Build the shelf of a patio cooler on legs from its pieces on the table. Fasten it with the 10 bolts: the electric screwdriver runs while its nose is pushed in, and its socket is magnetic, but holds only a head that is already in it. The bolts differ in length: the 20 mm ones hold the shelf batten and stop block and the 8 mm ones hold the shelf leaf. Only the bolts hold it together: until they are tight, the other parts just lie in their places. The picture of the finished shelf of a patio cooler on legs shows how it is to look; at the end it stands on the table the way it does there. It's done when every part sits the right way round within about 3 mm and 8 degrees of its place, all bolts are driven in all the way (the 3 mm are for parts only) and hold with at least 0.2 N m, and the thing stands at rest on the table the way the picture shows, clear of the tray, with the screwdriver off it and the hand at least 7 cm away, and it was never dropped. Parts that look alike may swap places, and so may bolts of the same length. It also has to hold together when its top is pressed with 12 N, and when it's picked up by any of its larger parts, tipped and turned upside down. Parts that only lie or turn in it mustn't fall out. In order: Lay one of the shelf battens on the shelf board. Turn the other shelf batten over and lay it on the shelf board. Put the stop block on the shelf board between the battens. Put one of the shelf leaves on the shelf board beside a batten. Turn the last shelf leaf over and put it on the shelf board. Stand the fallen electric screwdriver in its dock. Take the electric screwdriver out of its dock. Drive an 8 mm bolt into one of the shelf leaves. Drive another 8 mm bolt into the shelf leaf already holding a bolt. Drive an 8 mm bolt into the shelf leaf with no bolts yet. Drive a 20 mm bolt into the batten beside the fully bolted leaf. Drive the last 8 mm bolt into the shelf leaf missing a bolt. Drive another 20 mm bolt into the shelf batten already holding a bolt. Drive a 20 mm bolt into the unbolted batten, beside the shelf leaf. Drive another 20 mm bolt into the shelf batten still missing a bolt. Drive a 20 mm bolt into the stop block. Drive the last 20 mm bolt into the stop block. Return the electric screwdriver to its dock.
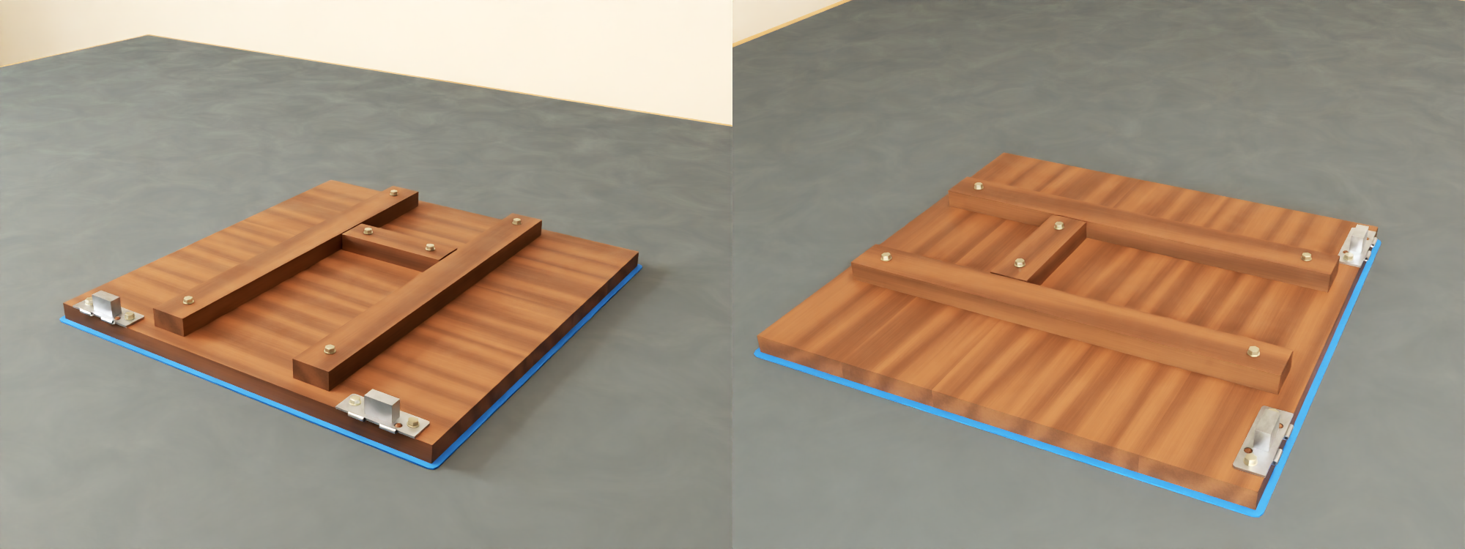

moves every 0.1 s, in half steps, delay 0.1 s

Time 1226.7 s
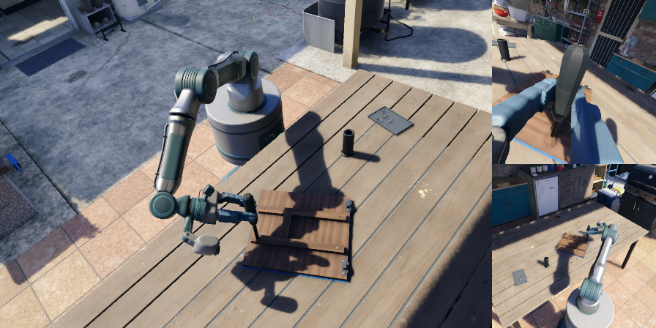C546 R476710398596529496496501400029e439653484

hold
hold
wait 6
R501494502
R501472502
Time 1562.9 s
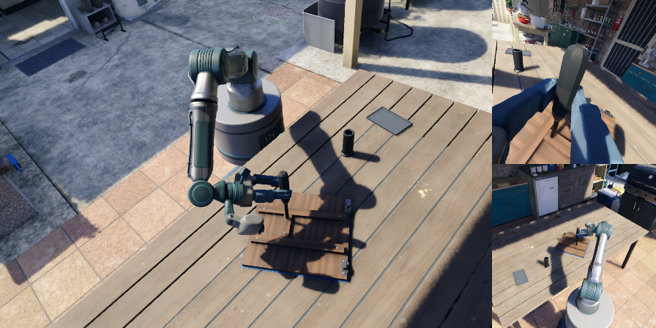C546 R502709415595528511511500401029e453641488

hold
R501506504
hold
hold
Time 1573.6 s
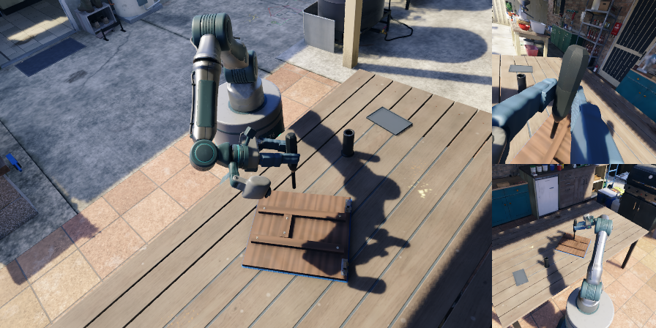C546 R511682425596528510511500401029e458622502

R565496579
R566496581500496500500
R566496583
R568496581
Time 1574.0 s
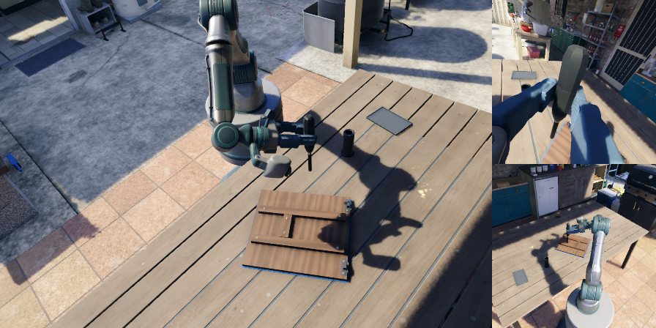C546 R525682442596527512512500401029e464613513

R568496581
R567496579
R565498579500496500500
R565498579
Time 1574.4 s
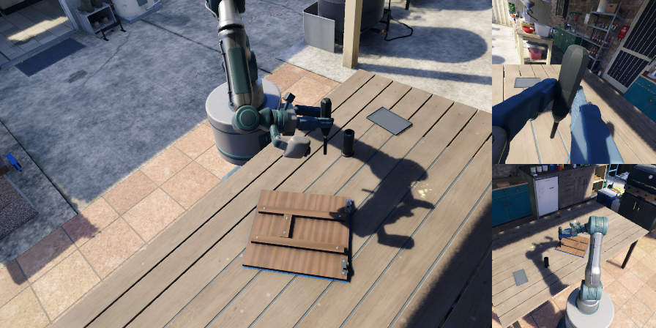C546 R540682458596527512512500401029e470607524

R565498579
R565498579
R562498578
R557496569500498500500
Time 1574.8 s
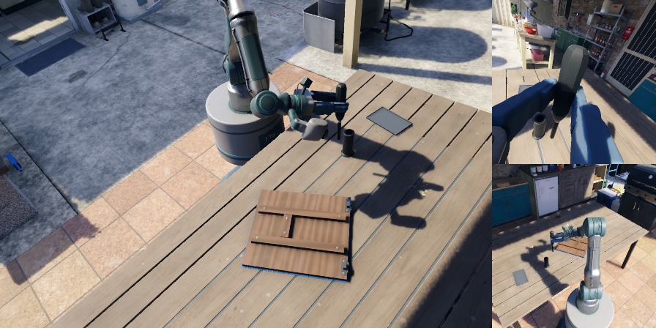C546 R553682474595527513514500401029e475602534

R552494560
R539494546
R525496531
R511496515
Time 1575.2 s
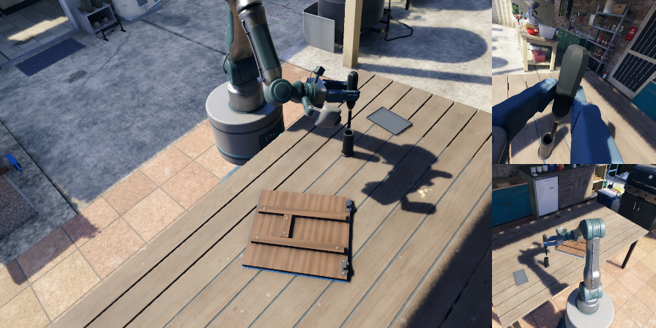C546 R563682485595527514514500401029e477600542

hold
R499496503
hold
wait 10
R499510503
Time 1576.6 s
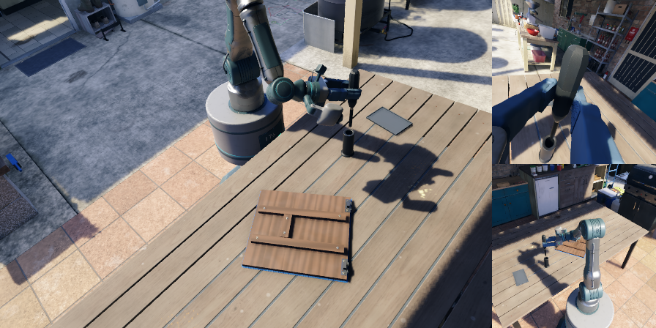C546 R564682486595527514514500401029e478600543

R499528504501498502500
R499540504
R497544505
R495544504
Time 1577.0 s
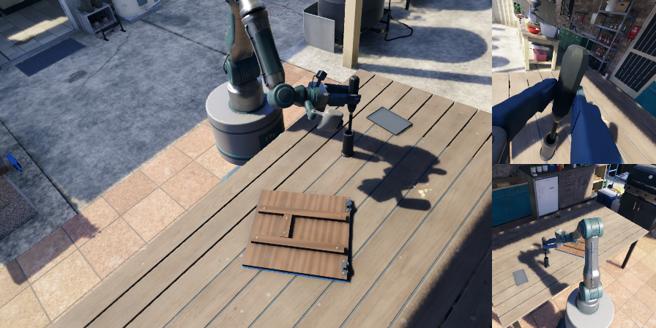C546 R564689486595528515515500401029e479601539

R497546503
R499548503
R501548502
R499548503
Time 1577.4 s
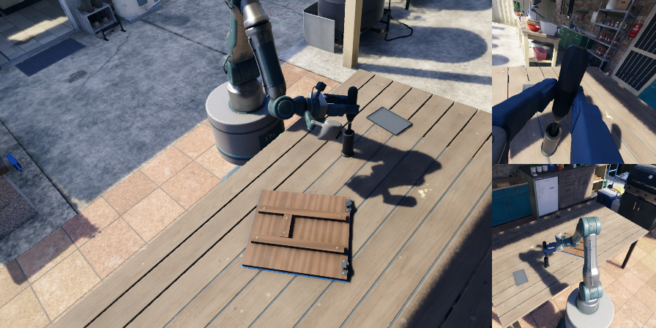C546 R564699487595528515515500401029e482604531

R499546503
R499540503
R499532503
R499518503
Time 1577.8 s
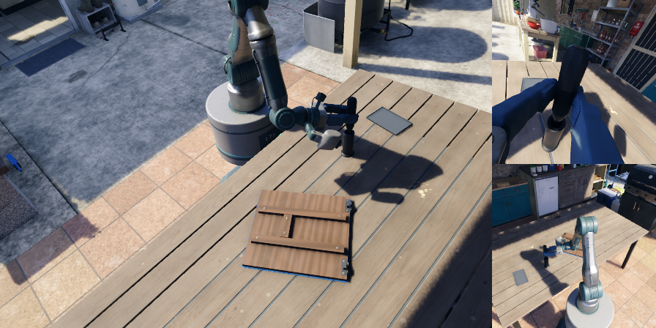C546 R564709487595528515515500401029e485609524

hold
R499498503
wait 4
R499498503
R499502503
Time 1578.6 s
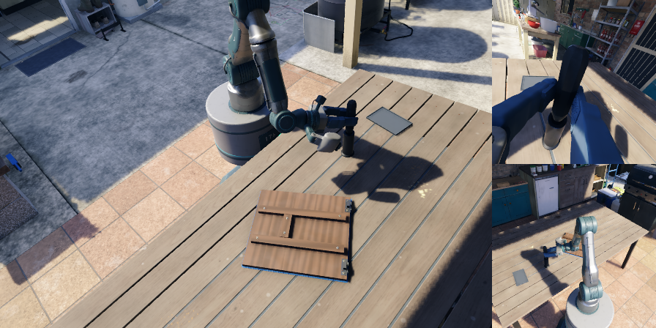C546 R564711487595528514515500401029e485610521

R499504503
R501504502
R501504502
R499504503
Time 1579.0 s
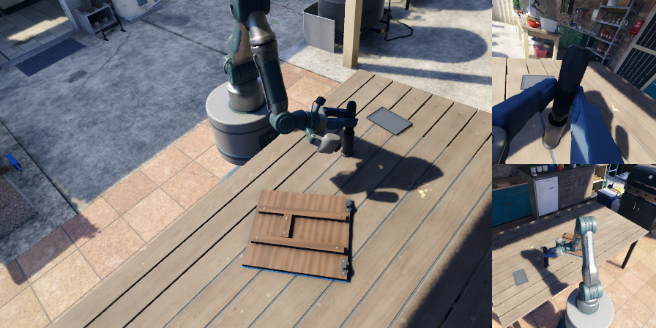C546 R564712487595528514515500401029e486611520

R499504503
R499504503
R501504504
R499504504
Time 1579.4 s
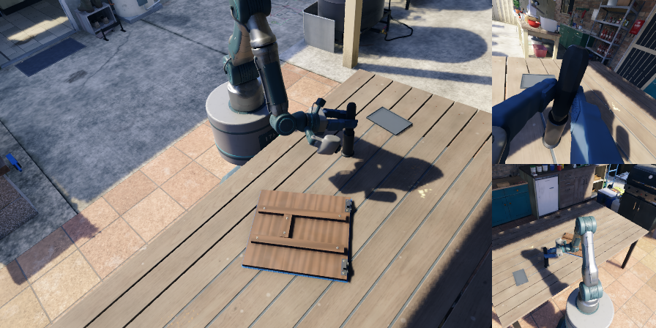C546 R564714487595528514515500401029e486612519

R499504503
R501494502
hold
hold
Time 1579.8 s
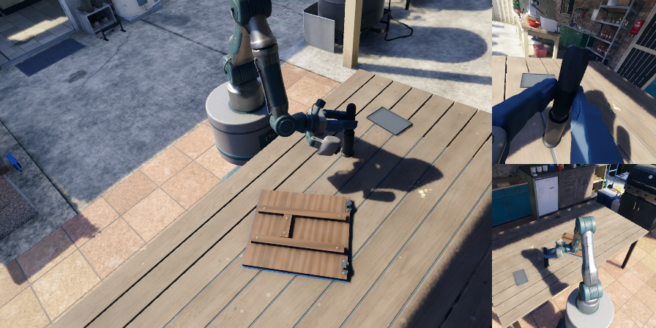C546 R564714486595528515515500401029e486612519

hold
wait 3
R499498503500500500529
hold
hold
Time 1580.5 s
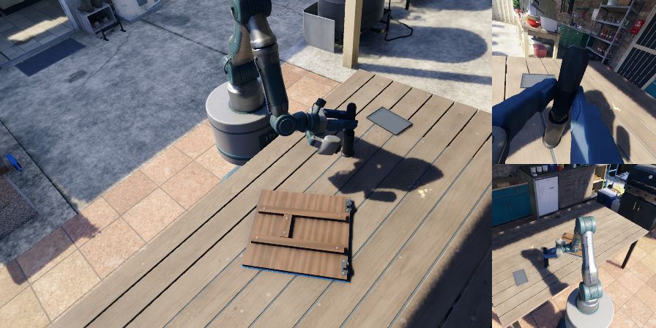C546 R564714487595528515515500401041e486612519

hold
hold
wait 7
R499498498
R495496491
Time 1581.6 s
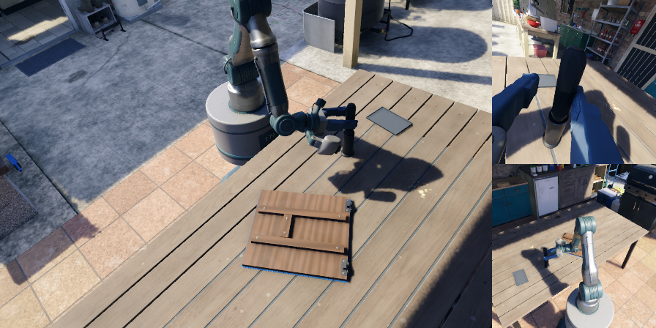C546 R564714487595528515515500401058e486612519

R480492492
R464486493
R446478495
R435474495
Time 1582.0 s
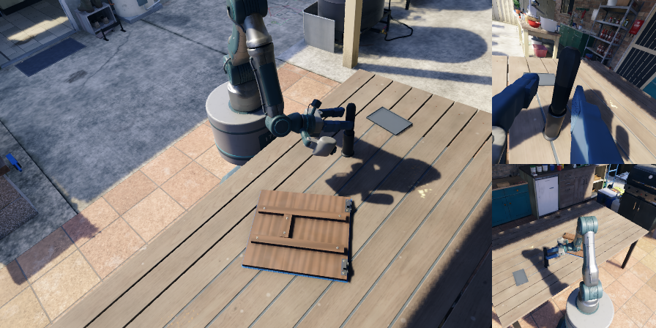C546 R558712484595528515515500401058e484611519

R430472492
R435474490
R449480494
R465486497
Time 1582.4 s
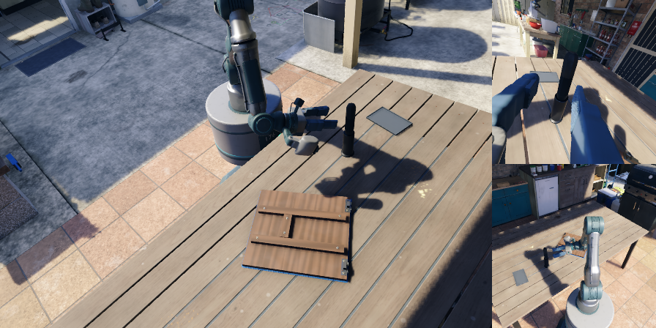C546 R545707482595528514515500401058e475608522

R483492499
hold
hold
hold
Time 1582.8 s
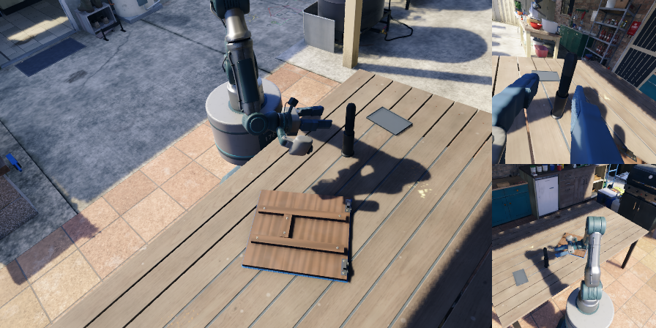C546 R541706482595528515515500401058e473607523

R499498503
hold
hold
hold
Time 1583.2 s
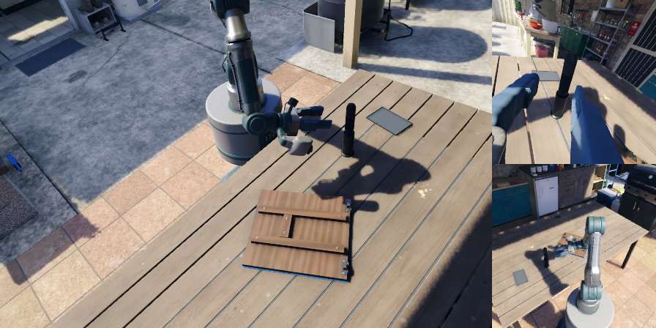C546 R541706482595528515515500401058e473608523

hold
hold
hold
hold
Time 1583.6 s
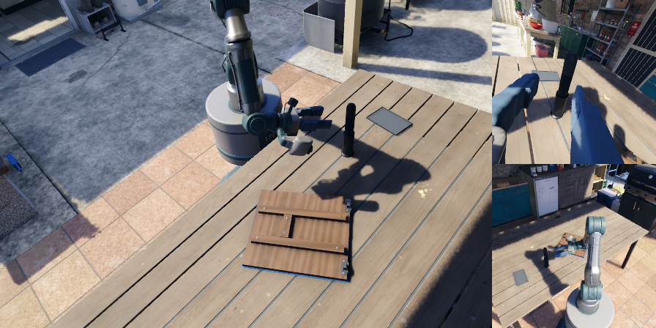C546 R541706482595528515515500401058e473608523

done
